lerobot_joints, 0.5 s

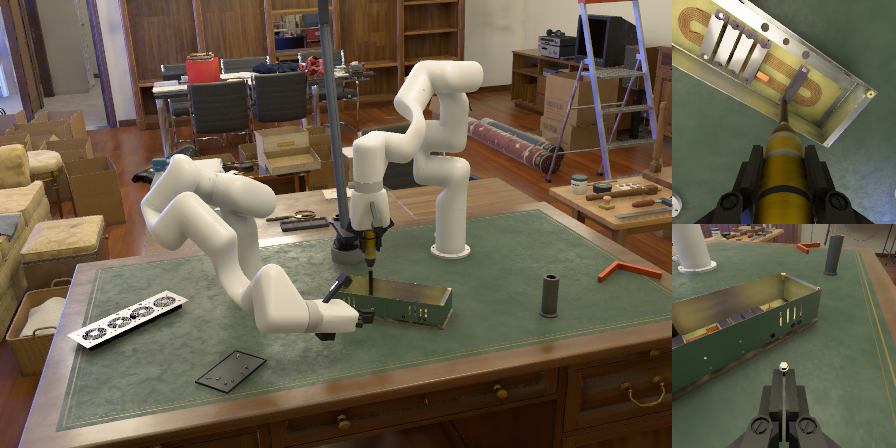R joints -45 60 56 113 29 52 -127, 507 -86 73, -27 91 -30, 96 28 0, 2. L joints 39 -6 14 131 2 54 48, 313 -10 182, 0 0 -100, -6 -100 0, 33. Camera 1867 -446 856, -91 20 -36, 23 97 -5
{"right_j1.pos": -45.0, "right_j2.pos": 59.8, "right_j3.pos": 56.3, "right_j4.pos": 113.4, "right_j5.pos": 29.0, "right_j6.pos": 52.2, "right_j7.pos": -127.0, "right_grip.pos": 2, "left_j1.pos": 39.4, "left_j2.pos": -5.9, "left_j3.pos": 13.6, "left_j4.pos": 131.2, "left_j5.pos": 2.0, "left_j6.pos": 54.4, "left_j7.pos": 48.1, "left_grip.pos": 37}

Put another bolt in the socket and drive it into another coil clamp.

{"right_j1.pos": -45.0, "right_j2.pos": 59.8, "right_j3.pos": 56.3, "right_j4.pos": 113.4, "right_j5.pos": 29.0, "right_j6.pos": 52.2, "right_j7.pos": -127.0, "right_grip.pos": 0, "left_j1.pos": 39.5, "left_j2.pos": -5.6, "left_j3.pos": 13.9, "left_j4.pos": 130.8, "left_j5.pos": 1.6, "left_j6.pos": 54.9, "left_j7.pos": 48.7, "left_grip.pos": 0}
